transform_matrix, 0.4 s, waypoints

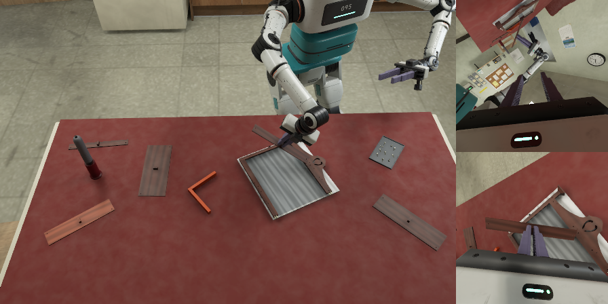R 473 -421 123, -42 -15 -90, 63 66 -41, 7. L 417 64 231, 14 -98 16, 91 19 37, 48. Base. Camera 1234 -940 1235, -57 22 -79, 38 92 -2
right matrix: -0.651 0.634 -0.419 0.473 0.738 0.657 -0.152 -0.421 0.179 -0.408 -0.895 0.123; gripper: 0.007
left matrix: 0.392 0.909 0.139 0.417 -0.093 0.190 -0.977 0.064 -0.915 0.370 0.159 0.231; gripper: 0.048
base: 0.000 0.000 0.000

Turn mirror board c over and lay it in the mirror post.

right matrix: -0.923 0.349 -0.162 0.516 0.373 0.914 -0.157 -0.438 0.093 -0.205 -0.974 0.101; gripper: 0.000
left matrix: 0.393 0.909 0.139 0.417 -0.094 0.190 -0.977 0.065 -0.915 0.371 0.161 0.231
base: 0.000 0.000 -0.001
